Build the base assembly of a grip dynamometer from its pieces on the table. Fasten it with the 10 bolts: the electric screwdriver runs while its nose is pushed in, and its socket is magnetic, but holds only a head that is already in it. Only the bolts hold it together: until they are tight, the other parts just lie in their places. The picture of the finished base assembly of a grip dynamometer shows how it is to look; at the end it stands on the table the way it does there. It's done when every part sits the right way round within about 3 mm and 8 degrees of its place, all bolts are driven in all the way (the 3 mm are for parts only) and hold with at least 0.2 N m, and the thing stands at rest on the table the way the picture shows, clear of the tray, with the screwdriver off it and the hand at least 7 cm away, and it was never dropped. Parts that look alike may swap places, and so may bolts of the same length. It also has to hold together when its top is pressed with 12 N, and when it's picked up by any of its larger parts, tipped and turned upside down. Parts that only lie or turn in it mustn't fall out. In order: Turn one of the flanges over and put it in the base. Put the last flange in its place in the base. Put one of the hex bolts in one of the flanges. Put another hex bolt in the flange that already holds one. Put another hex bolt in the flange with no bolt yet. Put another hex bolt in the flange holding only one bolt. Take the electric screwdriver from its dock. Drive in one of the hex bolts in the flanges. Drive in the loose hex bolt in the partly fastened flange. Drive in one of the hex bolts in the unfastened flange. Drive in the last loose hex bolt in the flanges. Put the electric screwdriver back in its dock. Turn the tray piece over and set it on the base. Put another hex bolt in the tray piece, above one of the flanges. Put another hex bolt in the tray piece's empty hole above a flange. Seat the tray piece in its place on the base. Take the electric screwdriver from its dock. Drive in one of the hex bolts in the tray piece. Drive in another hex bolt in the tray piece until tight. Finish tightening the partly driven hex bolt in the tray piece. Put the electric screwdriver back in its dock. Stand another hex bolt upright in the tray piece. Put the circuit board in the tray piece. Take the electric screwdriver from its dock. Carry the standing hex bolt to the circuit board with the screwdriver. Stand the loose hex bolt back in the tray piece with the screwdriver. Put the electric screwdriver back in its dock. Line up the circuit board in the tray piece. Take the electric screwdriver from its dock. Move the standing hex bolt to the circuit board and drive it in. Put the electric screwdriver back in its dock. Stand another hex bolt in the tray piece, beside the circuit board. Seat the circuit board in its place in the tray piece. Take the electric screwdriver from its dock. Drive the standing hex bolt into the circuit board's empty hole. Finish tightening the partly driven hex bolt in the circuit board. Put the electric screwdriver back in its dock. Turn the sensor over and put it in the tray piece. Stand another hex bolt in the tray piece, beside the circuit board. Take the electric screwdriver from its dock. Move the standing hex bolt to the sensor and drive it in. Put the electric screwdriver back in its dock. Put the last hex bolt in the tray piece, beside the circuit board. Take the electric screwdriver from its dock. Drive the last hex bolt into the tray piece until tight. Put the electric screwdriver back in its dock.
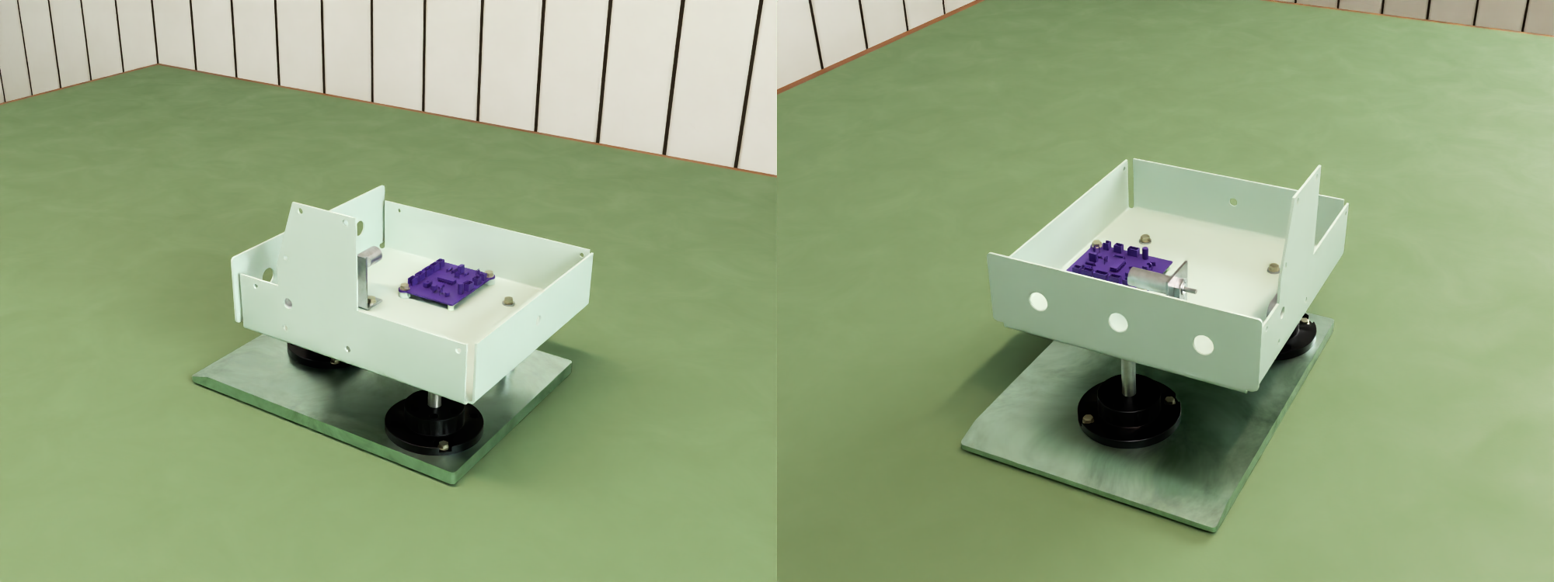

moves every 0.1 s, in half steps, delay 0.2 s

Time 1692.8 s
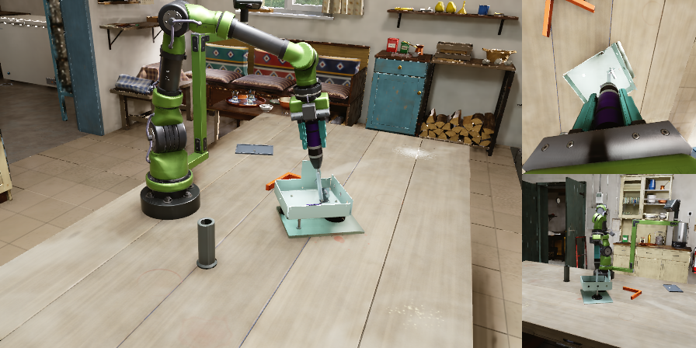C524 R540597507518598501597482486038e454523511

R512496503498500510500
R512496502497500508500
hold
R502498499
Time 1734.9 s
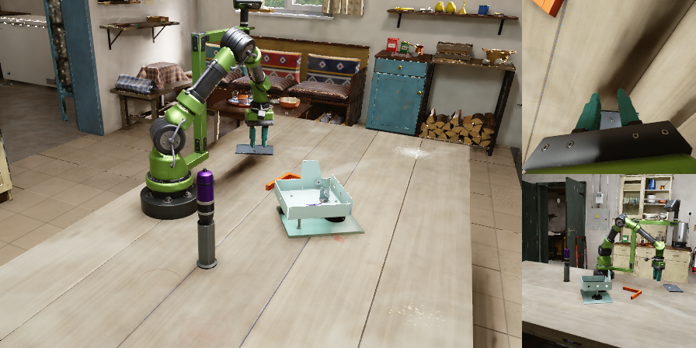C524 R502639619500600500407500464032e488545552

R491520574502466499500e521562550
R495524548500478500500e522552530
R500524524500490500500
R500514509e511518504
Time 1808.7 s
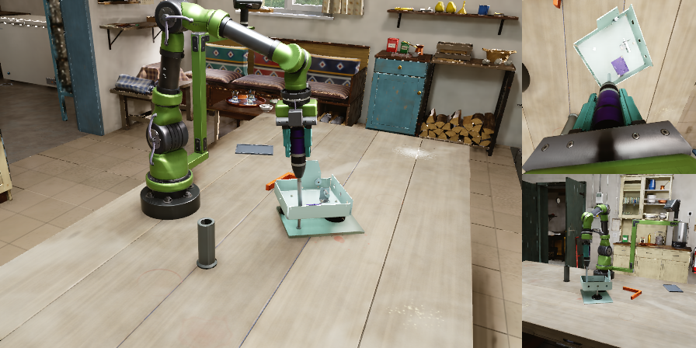C524 R528597491509600502599492485038e452522516

R514500503498500510500
R513500499498500510500
R509500500
hold
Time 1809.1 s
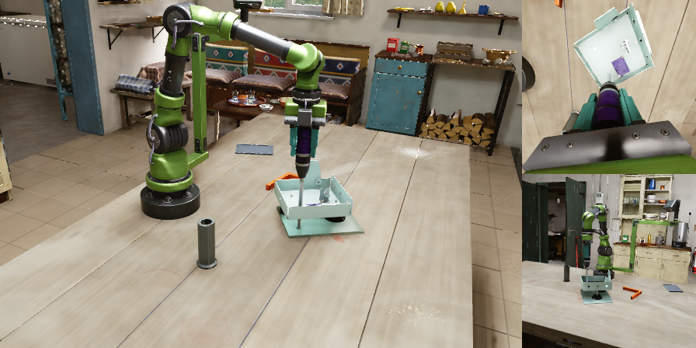C524 R531597492501600501599499486038e457523511

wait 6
R499504498
R499508498
R499510498
R500510500
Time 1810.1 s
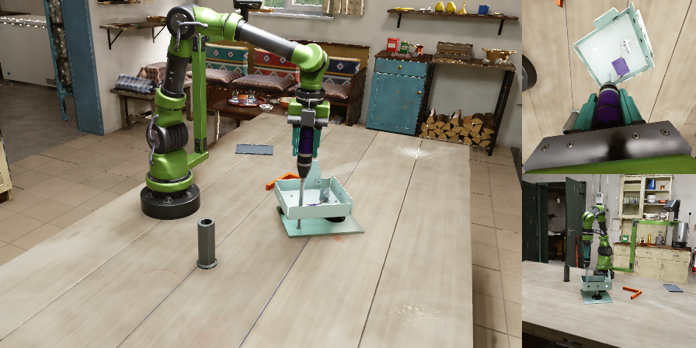C524 R531598492500600500599500486038e458524511

R500510500
R499510498
hold
R499508498
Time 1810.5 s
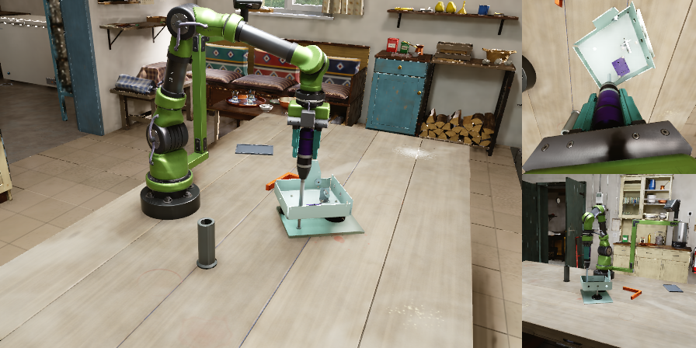C524 R531598492500600500599500486038e458524511

hold
hold
hold
hold
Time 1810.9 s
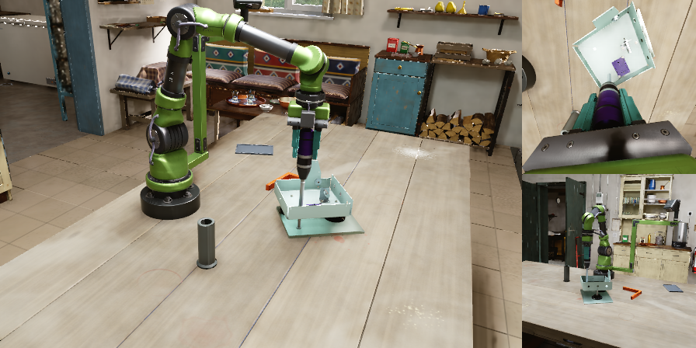C524 R531598492500600500599500486038e458524510

R500508500
hold
hold
R499508498
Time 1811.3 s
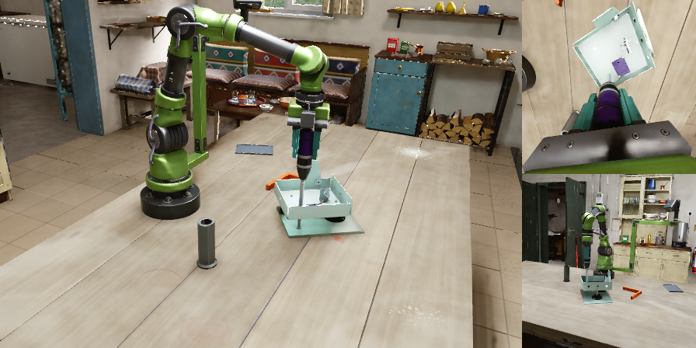C524 R531599492500600500599500486038e458524510

hold
hold
hold
R500508500
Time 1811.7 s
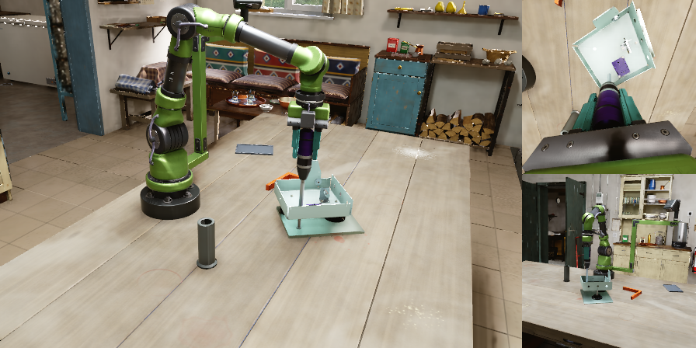C524 R531599492500600500599500486038e458524510

hold
hold
R499508498
hold
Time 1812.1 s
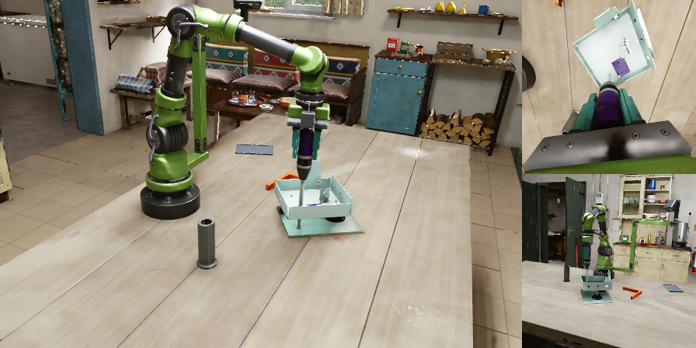C524 R531599492500600500599500486038e458524510

R499510498
hold
R500508500
hold
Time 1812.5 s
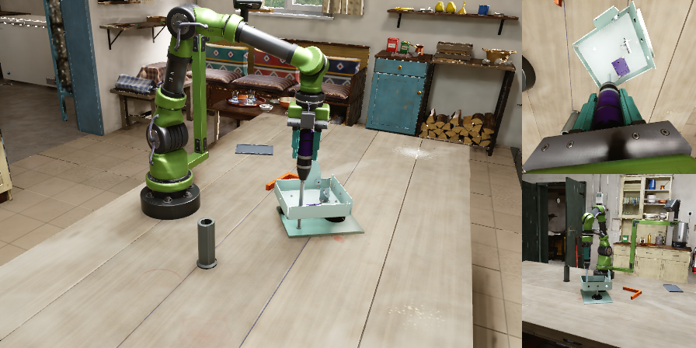C524 R531599492500600500599500486038e458524510

hold
R499508498
hold
hold
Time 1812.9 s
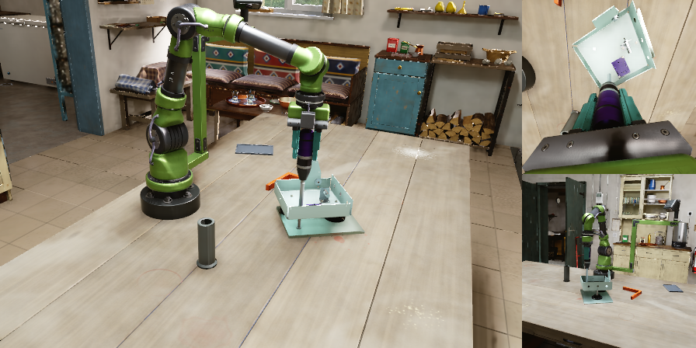C524 R531599492500600500599500486038e458524510

R500508500
hold
hold
R499508498
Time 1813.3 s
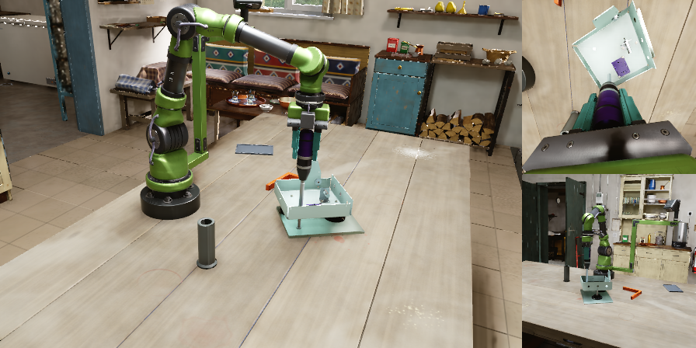C524 R531599492500600500599500486038e458524510

hold
R499510498
R500508500
hold
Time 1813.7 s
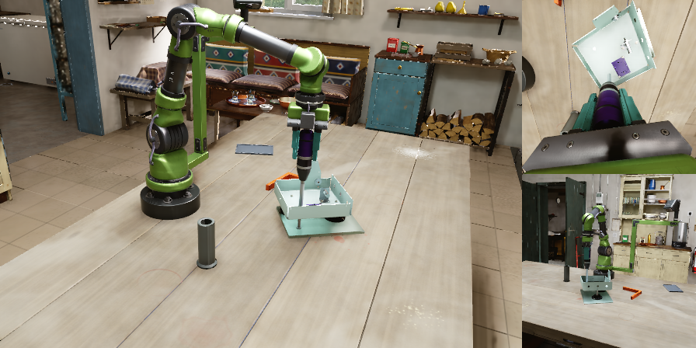C524 R531599492500600500599500486038e458524510

hold
hold
hold
hold
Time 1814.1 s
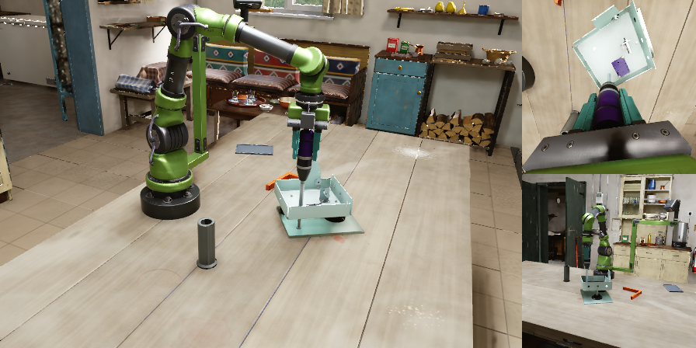C524 R531599492500600500599500486038e458524510

Re512498528
hold
hold
hold
hold
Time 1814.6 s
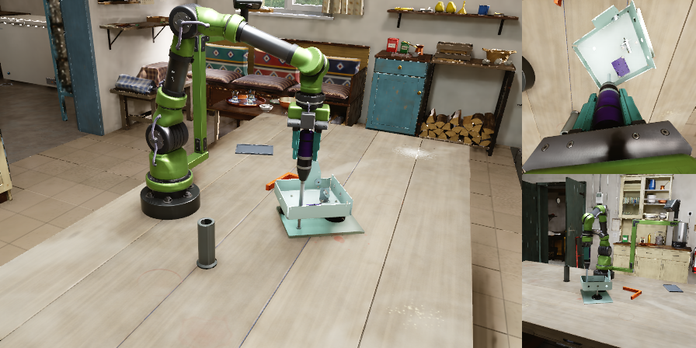C524 R531599492500600500599500486038e459523514

hold
hold
hold
hold
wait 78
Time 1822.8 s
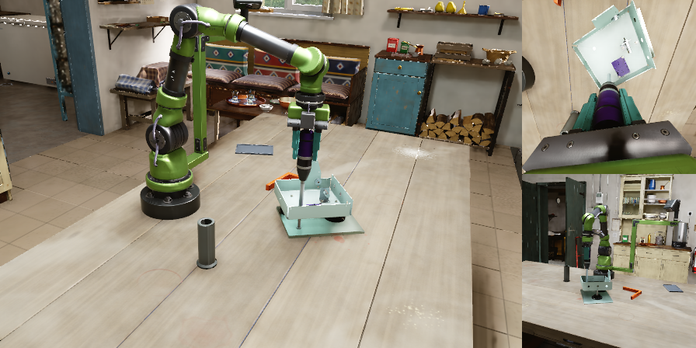C524 R531599492500600500599500486038e459523514

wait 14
R500492500
R499474498500498500500
R487456486500486500500
R469440470500470500500
R453438453500456500500
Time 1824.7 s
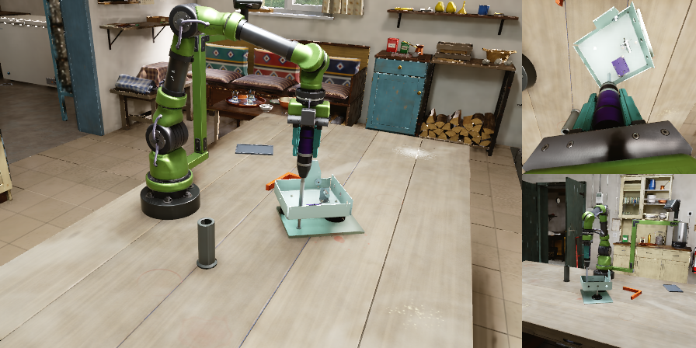C524 R530593490500600500600500493038e458523514

R440442443500446500500
R434450439500442500500
R432462438500440500500
R429474441500438500500
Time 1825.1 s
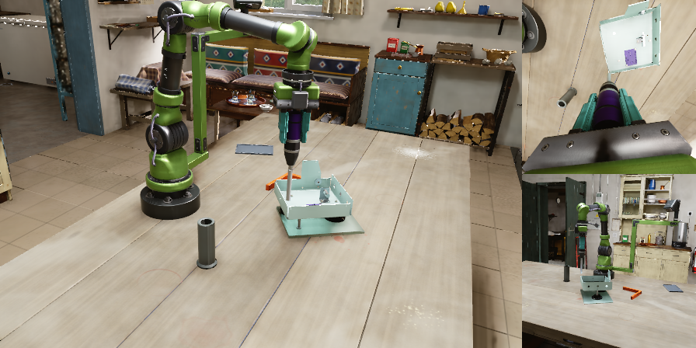C524 R517582478500600500595500531038e450521516

R427484447500436500500
R424492450500436500500
R422496451501438502500
R423494453499438503500
